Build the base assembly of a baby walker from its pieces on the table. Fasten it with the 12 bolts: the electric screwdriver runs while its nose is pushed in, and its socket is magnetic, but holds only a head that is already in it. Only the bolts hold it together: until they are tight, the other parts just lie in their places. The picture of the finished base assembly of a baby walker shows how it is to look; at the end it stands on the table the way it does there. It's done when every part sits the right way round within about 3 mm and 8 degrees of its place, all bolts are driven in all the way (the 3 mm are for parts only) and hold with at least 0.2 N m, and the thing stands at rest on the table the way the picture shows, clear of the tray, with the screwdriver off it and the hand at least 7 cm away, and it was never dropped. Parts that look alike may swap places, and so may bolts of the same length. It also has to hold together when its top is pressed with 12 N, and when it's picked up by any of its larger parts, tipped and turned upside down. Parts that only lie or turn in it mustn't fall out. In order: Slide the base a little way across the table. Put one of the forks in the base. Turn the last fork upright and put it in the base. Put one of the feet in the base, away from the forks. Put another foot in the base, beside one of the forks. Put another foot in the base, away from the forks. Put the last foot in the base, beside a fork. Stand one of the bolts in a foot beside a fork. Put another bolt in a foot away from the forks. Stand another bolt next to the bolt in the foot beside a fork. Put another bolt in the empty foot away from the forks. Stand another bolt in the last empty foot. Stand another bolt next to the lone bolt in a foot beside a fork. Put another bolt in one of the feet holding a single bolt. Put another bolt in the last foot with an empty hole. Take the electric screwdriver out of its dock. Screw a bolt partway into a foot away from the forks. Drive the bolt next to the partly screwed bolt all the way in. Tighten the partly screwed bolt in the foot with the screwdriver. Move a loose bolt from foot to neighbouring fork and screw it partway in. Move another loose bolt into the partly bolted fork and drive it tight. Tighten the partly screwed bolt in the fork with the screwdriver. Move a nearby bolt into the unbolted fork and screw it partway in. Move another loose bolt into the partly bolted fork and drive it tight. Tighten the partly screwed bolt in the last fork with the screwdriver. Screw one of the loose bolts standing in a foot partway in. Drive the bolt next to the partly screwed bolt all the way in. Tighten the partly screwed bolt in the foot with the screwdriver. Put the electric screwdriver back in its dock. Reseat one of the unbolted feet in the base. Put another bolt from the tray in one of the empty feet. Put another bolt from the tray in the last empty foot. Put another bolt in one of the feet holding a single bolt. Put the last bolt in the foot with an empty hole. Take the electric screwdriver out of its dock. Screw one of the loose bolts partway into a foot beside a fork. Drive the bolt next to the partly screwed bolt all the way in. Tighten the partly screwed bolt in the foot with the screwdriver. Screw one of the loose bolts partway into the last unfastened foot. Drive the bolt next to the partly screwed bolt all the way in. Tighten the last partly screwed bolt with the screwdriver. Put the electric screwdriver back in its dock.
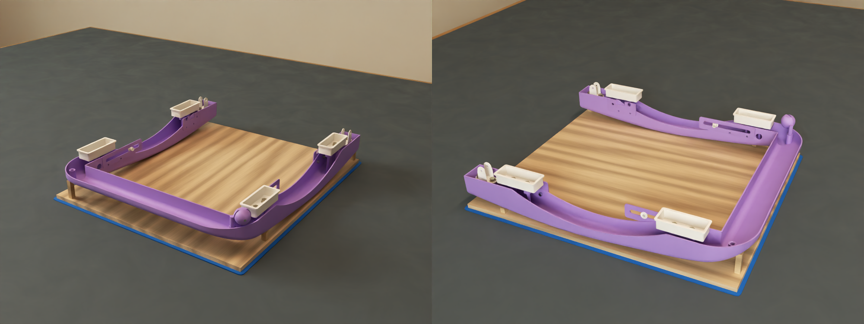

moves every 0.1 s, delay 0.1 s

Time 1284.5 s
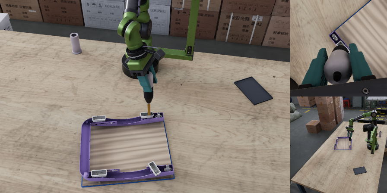C546 R505692448530594487460500408037e494610528

hold
hold
hold
hold
hold
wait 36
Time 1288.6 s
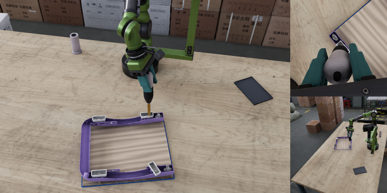C546 R505692448530594487460501408037e494610528

R500502501
R500500501
R500494500
R500485498
R500477493500502500500
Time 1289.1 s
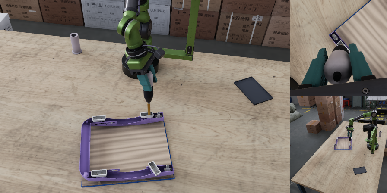C546 R505690448530594487460500408037e494610529

R501475486500504500500
R502479477500506500500
R503486468500508500500
R503493461500510501500
R504497458500511501500
